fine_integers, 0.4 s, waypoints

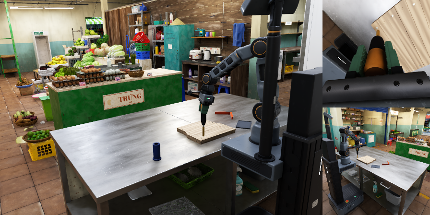R 387 137 967, 9 18 -98, 91 -42 0, 32. Base. Camera -700 1111 1415, 81 -51 -28, -54 -84 -4
38730,13662,96672,-25478,-16296,-2593,3230,0,0,0

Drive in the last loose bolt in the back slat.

38738,13894,96723,-25485,-16256,-2560,15,0,-1,3
